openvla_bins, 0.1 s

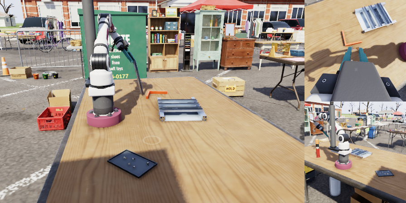R -129 -268 1493, 58 82 0, -40 28 -87, 23. Camera 455, 0 -95 -32

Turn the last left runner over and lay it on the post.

126 128 129 118 135 108 72
